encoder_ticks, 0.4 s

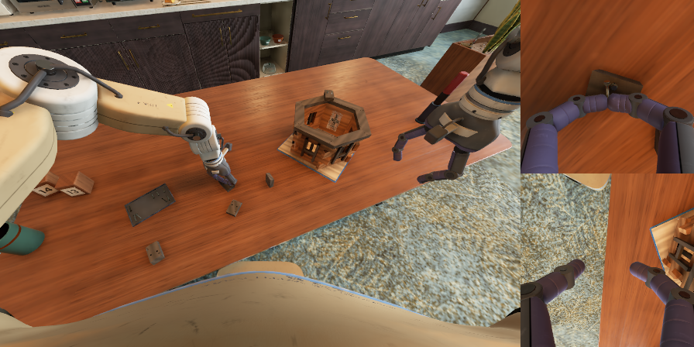R joints 136 51 -116 120 -85 28 131, 331 -340 261, 0 0 -100, 92 39 0, 49, tips 0 -33 146, 0 32 146. L joints 96 7 -126 81 -52 6 -129, 439 134 22, 8 -3 -100, -42 -91 -1, 0, tips 0 7 129, 0 -6 130. Torso joints 474. Base. Head 0 55. Camera 96 -2 572, 57 0 -82, 0 -100 0
3598,2624,725,3415,1082,2366,3540,49,0,-33,146,0,32,146,3141,2123,616,2967,1453,2112,581,0,0,7,129,0,-6,130,474,0,0,2048,2048,2675

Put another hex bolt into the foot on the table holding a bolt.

3598,2624,725,3415,1082,2366,3540,49,0,-33,146,0,33,146,3160,2132,623,2984,1441,2120,585,0,0,4,127,0,0,126,474,0,0,2048,2049,2675
